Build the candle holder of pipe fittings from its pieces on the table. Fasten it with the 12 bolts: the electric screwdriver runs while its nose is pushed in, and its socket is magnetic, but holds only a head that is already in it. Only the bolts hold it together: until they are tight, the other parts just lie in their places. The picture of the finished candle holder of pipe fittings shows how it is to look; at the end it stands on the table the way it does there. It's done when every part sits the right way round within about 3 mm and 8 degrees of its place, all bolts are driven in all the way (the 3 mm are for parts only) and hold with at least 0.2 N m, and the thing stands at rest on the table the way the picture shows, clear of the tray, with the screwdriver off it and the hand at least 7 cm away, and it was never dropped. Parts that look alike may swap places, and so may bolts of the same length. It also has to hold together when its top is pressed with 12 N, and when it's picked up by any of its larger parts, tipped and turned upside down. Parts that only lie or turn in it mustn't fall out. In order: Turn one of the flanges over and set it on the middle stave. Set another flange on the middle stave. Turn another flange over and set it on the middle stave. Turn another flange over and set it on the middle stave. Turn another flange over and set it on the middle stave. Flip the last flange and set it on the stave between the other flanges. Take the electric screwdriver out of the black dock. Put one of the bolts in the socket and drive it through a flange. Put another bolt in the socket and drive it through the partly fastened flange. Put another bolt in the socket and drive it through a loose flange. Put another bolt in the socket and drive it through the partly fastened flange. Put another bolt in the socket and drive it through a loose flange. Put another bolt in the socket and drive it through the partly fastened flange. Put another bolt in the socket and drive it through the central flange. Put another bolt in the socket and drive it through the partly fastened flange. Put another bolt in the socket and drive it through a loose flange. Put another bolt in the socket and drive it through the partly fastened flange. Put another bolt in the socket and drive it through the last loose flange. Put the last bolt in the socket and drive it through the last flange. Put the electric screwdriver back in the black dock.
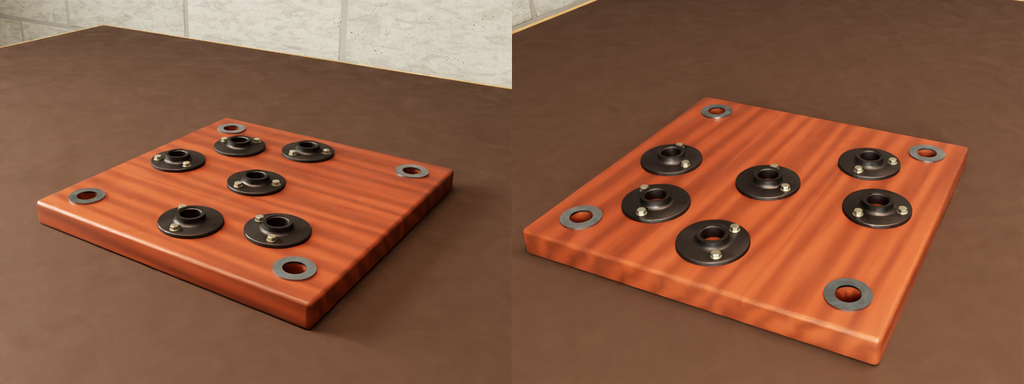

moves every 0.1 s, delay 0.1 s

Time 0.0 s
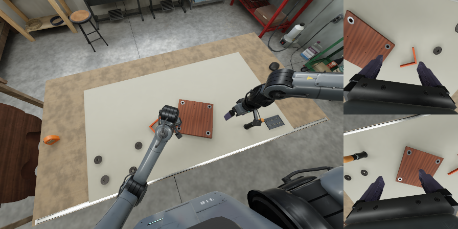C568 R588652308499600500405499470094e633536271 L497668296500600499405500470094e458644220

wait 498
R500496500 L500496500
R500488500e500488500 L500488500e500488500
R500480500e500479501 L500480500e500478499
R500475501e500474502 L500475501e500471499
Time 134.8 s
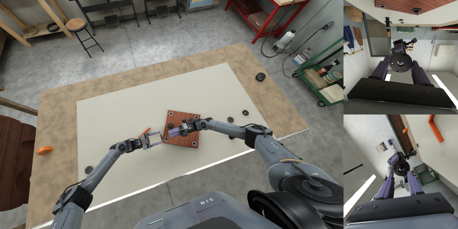C568 R495695290405500470509596472037e598628273 L483695286595505530471483594060e406633211

hold
hold
hold
hold
hold
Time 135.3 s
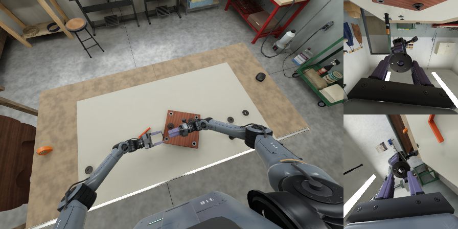C569 R495695290405500470509596472037e598628273 L486695287595501531470483594060e408634212

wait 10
R498500500
R496500499
R492501498
R489501497
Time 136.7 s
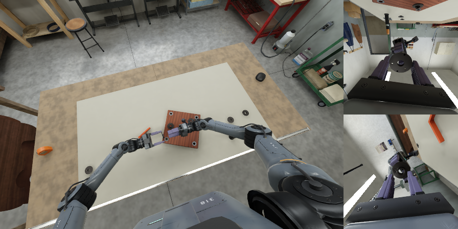C568 R494695290405500470509596472037e597628273 L486695287595501531470483594060e408634212

R487501497
R487502496
R489502496
R491501497
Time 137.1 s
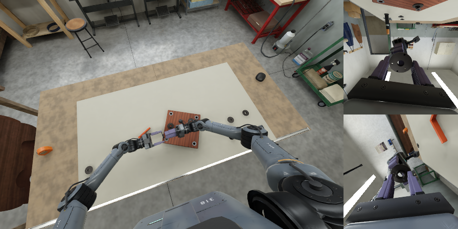C568 R489695288405500470509596472037e594630273 L486695287595501531470483594060e408634212

R494500498
hold
R499500500
R500500500500500500496
hold
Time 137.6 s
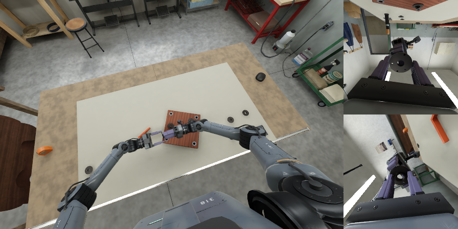C569 R486695287405500470509596472037e592631273 L486695287595501531470483594060e408634212

hold
R500500500
R500500500500500500496
hold
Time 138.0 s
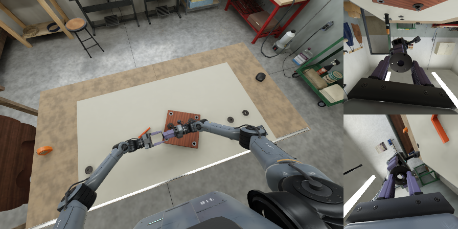C569 R486695287405500470509596472029e592631273 L486695287595501531470483594060e408634212

R500500500500500500496
hold
R500500500500500500496
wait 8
L500499500500500500516
hold
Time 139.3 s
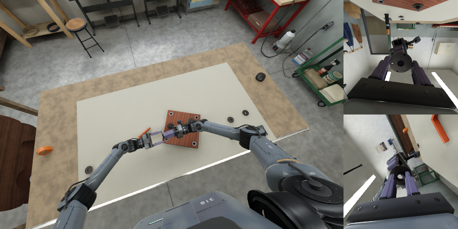C569 R486695287405500470509596472026e593631273 L486695287595501531470483594060e408634212

hold
hold
hold
hold
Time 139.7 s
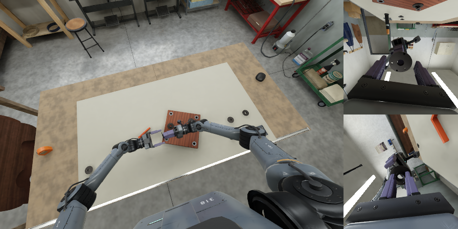C569 R486695287405500470509596472026e592631273 L486695287595501531470483594076e408634212

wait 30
R503500501 L497500499
R507501503 L492500498
R513504504499500496500 L485500495500500501500
R518508505498500490500 L479500493500500503500
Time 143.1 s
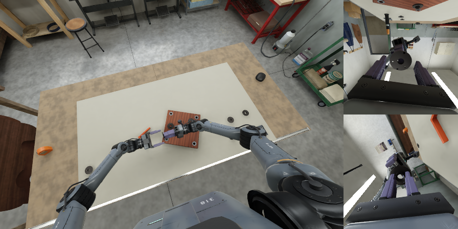C569 R487695287405500470509596472026e593630273 L485695287595501531470483594076e407633212

R521515506497501483500 L474501490500500508500
R523522507496502477500 L471503487501500515500
R523526507495503473500 L470504484501501522500
R523529506495505470500 L470505483500502528500e463471479
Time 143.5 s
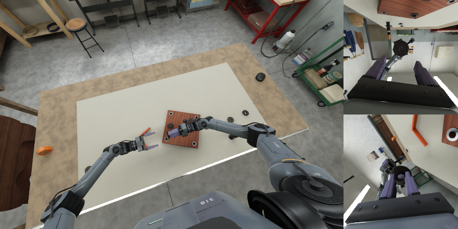C568 R497702290407522471531589468026e601626274 L473696282594513531472478594076e398628205

R524529506495507468500 L470505482499504531500
R525528506496508468500 L469504481499505532500
R525527507497509469500 L469504481499506532500
R526527506498510469500 L468504481498507532500
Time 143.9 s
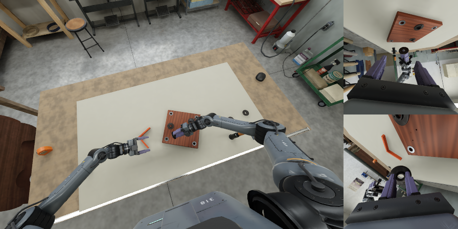C569 R507715293424560476564564457026e606621276 L460697274580554526489470595076e384615197

R526526506500511469500 L468504481497508532500
R527525507501513470500e489499508 L467503481496509532500
R527524506502514470500 L467502480495509532500
R527523507504514471500 L467500481494509531500
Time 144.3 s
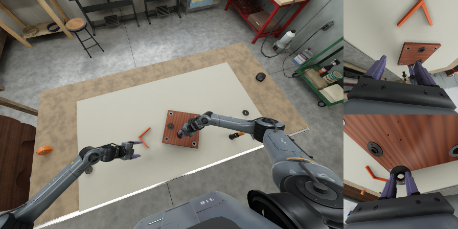C569 R519726296456589486577529443026e604620279 L445699265548587515515475596076e377606197

R524521506505513475500 L469500483494509527500
R522517506505511479500 L473500486494508523500
R515511504503508485500 L481500490495506517500
R508506503502505490500 L489500494496504511500
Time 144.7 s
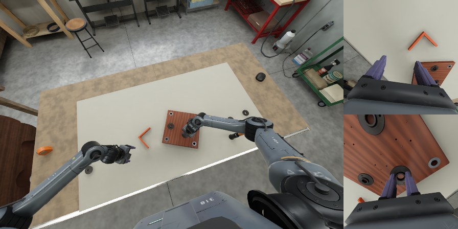C569 R529735298488599497572507430026e595623281 L433699259514599506533490594076e377604204

R504503502 L495501497
hold
R500500500500500500500
hold
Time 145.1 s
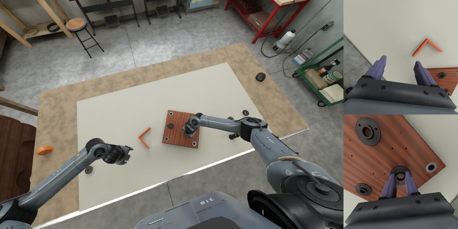C568 R533737299500600500567500426026e592624281 L428698256500600501538499593076e379605207

hold
hold
B506499500
B519496500
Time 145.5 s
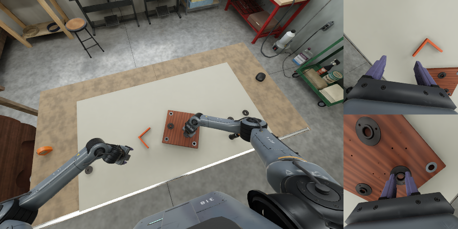C569 R533737299500600500567500426026e592624281 L428699256500600501538499593076e379605207

B533493500
B545490500
R500499502 B553489500
B555488501
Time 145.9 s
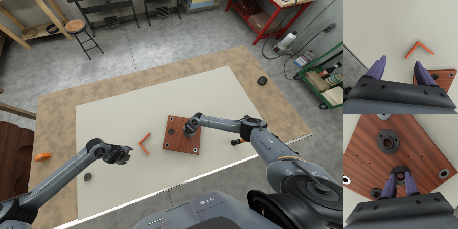C569 R534739299500600500566500425026e594626277 L430700258500600501539499592076e379606206

B552489501
B544491500
B533493500
B518496500
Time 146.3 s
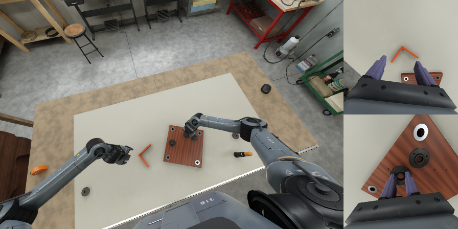C568 R533741302500600500567500426026e593629281 L429703259500600501538499593076e379609208

hold
hold
hold
hold
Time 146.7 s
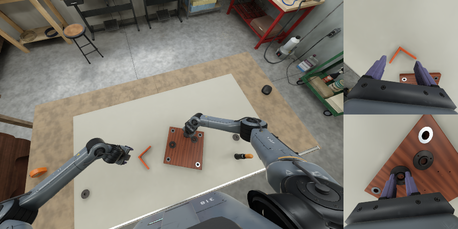C569 R535741299500600499568500426026e594628281 L431702255500600500537500593076e381608206

hold
hold
hold
hold
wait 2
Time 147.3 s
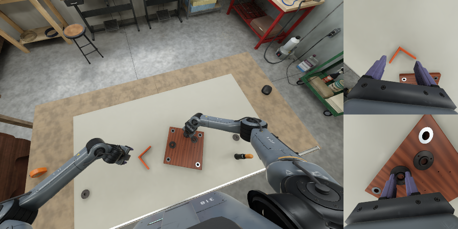C569 R535741299500600500568500426026e594628281 L431702256500600501537499593076e381608206

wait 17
R500502500
R499505501500499500500
R498507501500498499500
R498509502
R500510501
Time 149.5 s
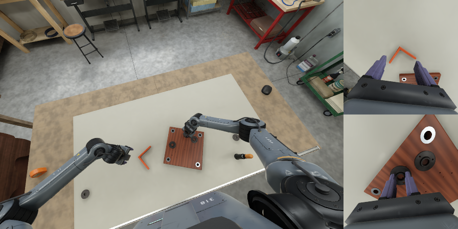C569 R535743299501600500569499427026e592628281 L431702256500600501537499593076e381608206

R501509500
R500507500
R500506500
R500504500
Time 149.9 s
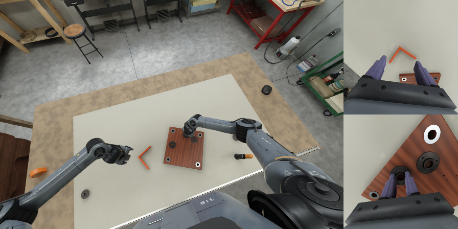C569 R534746300501600500569499428026e590630280 L431702256500600501537499593076e381608206

R500503501
hold
R500500499
hold
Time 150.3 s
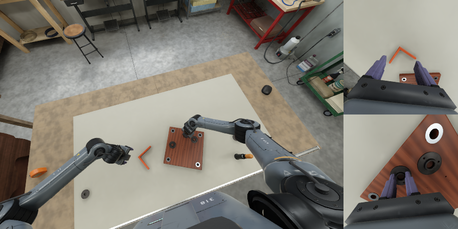C569 R534748300501600500569499428026e589630280 L431702256500600501537499593076e381608206

R501500499
hold
R502500500
R501500501
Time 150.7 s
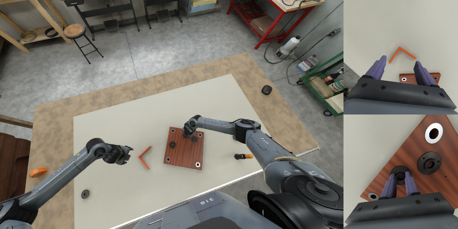C569 R534748300501600500569499428026e589630280 L431702256500600501537499593076e381608206

hold
R500501500
R499501499
R500500499
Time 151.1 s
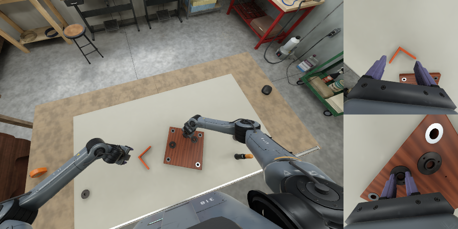C569 R534748300501600500569499428026e589630280 L431702256500600501537499593076e381608206

R501500499
R501501499500499500500
R501501500
hold
R501502500
hold
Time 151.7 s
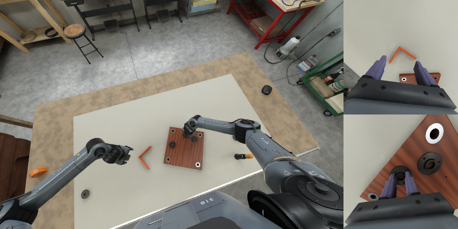C569 R534748300501600500569499428026e589631280 L431702256500600501537499593076e381608206

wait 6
R501501500
R501500500500500499518
hold
R501500500500500500500
hold
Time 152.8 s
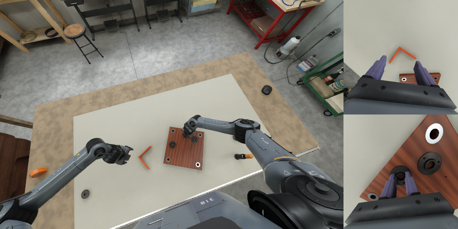C569 R534748300501600500569499428026e589631280 L431702256500600501537499593076e381608206

hold
hold
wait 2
R500499500
R500498500
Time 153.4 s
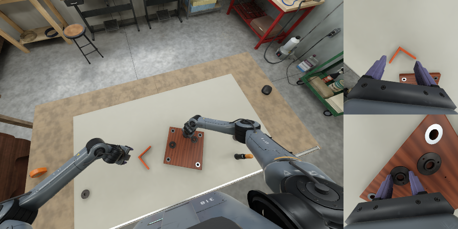C569 R535748300501600500569499428044e589630280 L431702256500600501537499593076e381608206

R500494500
R500488500
R500483500
R500481500
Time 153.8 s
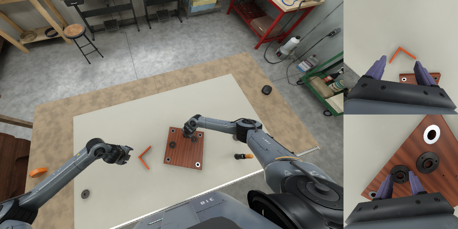C569 R535745299501600500569499428044e591629280 L431702256500600501537499593076e381608206

R499482500
R499487500
R500492500
hold
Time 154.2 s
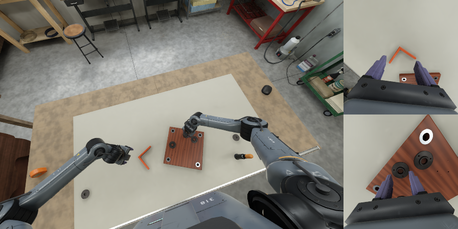C569 R534738300501600500569499428044e595627281 L431702256500600501537499593076e381608206

R500499500
R500500500
hold
hold
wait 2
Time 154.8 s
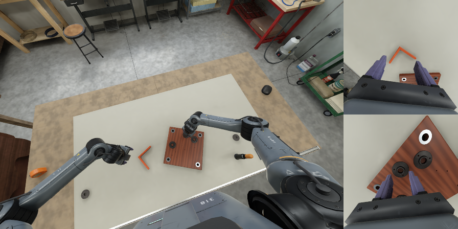C569 R535737300501600500569499428044e595627282 L431702256500600501537499593076e381608206

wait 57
L500500500500500500504
R501497499500499500500 L497502497
R503492498 L492504494
R507484497500497500500 L484508487
R511477496500495500500 L477512481
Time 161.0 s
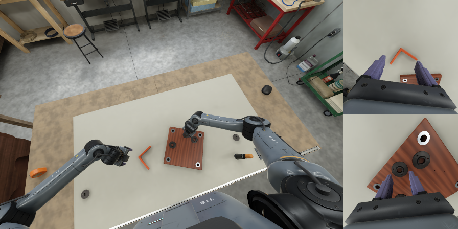C569 R536734299501600500570499429044e596626282 L429703254500600501537499593080e381608204

R515468496500494500500 L470516474
R517462495500492501500 L465519472
R518459494500492501500 L463520472
R519459493499492500500 L463519473
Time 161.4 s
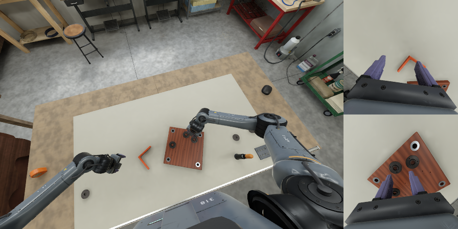C569 R542719297500600501578501437044e607619283 L414711242500600500537500593080e377603193

R517463493499493500500 L464518472
R514470495499494500500 L464518471
R509479495499495500500 L463518469
R505487496500497500500 L463518470
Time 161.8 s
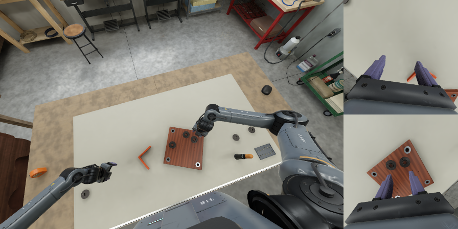C569 R549704294500600500584500445044e617611283 L398719230500600500537500593080e374597182

R502494498 L463519470
R501498500 L463520469
L463520470
L463520471500500501500
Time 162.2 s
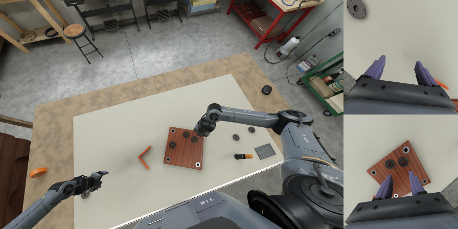C569 R550702293500600500585500447044e619609282 L384727218500600500538500593080e374594177

L464520471
L465519471
L466517474
L469514477
